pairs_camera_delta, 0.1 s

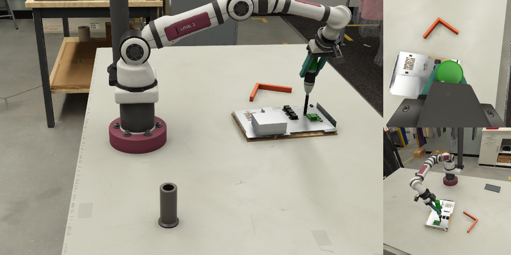R 370 -172 1582, -14 54 83, 97 -10 23, 33. Camera 1496, 2 -88 -47

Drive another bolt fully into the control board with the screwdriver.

position x=+0 y=+2 z=+2 rotation rx=-0.1 ry=+0.0 rz=+0.0 grip=-10
